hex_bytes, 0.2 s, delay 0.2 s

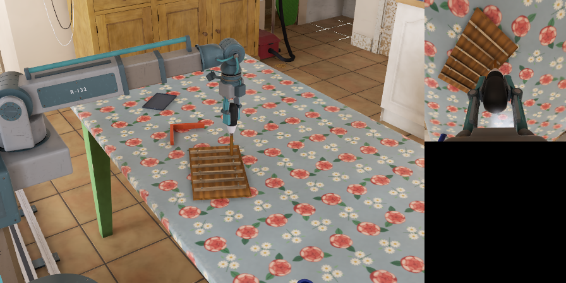R 50 748 1465, 1 100 1, 68 -1 73, 36. Base. Camera 914, -1 50 87, 100 2 0

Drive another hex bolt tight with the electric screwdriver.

80C804822800800800C9D800800800
